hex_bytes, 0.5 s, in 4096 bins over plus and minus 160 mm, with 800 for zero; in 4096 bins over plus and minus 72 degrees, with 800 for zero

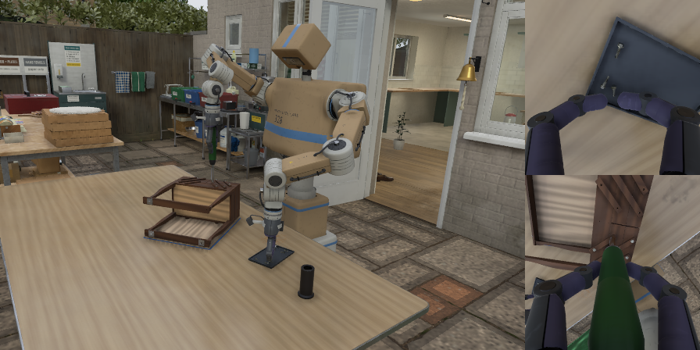R -188 347 1560, 0 100 2, 17 -1 99, 22, tips 0 -19 145, 0 20 146. L 50 632 1200, -1 100 0, 15 0 99, 10, tips 0 13 130, 0 -13 130. Base. Camera 654, 1 28 96, 100 -4 0

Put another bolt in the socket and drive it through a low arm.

8057FC898800800800F0E8008008008008008007FD8017FC800800800EC1800800800800800800800800800
